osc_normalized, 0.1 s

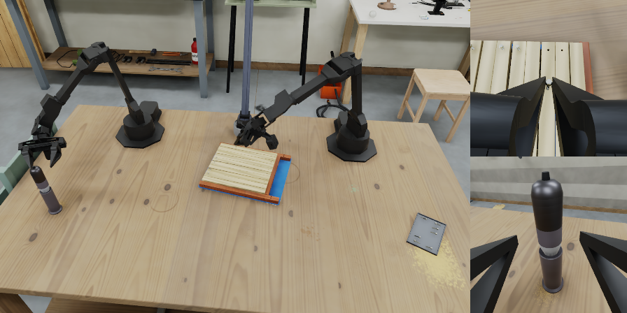R 473 -665 165, 91 33 -26, 34 -94 0, 60. L 195 -16 92, -13 -59 -80, -97 23 -1, 6. Camera 1300 84 1005, -74 -7 -66, -10 100 0

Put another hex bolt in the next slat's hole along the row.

[0.000, 0.000, 0.000, 0.000, 0.000, 0.000, -0.82, -0.013, -0.078, -0.030, -0.006, 0.016, -0.002, 0.94]
